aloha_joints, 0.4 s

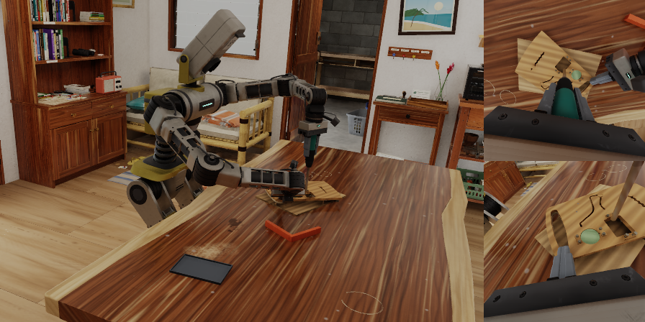R joints 62 24 -74 65 -59 79 -91, 444 -15 46, -41 70 -58, 86 51 0, 0. L joints 103 21 -97 77 -78 91 30, 509 84 200, 0 0 -100, -43 -90 0, 32. Torso joints 345. Base. Camera 888 -1469 669, -37 88 -31, 91 41 6
[1.794, 0.364, -1.687, 1.336, -1.357, 1.588, 0.523, 0.29, 1.076, 0.422, -1.283, 1.137, -1.033, 1.377, -1.593, 0.00, 0.345, 0.000, 0.000, 0.000]

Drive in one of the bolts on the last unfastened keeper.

[1.784, 0.274, -1.682, 1.231, -1.358, 1.590, 0.510, 0.00, 1.075, 0.422, -1.284, 1.138, -1.035, 1.374, -1.593, 0.00, 0.345, 0.000, 0.000, 0.000]
